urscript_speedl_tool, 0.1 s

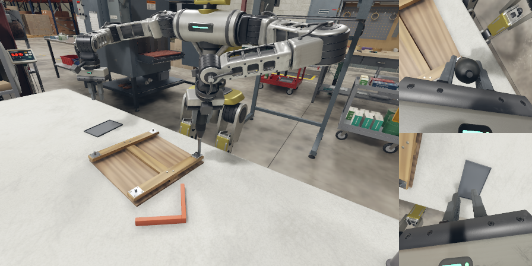R -422 309 846, 0 100 0, -100 0 0, 24. L 17 303 646, -8 90 43, 99 1 17, 36. Base. Camera 481, 2 48 88, 100 -4 0

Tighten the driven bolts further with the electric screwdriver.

speedl(in_tool([0.000, 0.000, 0.000, 0.00, 0.00, 0.00]), a=5) # right
rq_move(200) # right
speedl(in_tool([-0.012, -0.001, 0.020, 0.00, 0.00, 0.00]), a=5) # left
rq_move(197) # left
set_base([0.000, 0.000, 0.00])
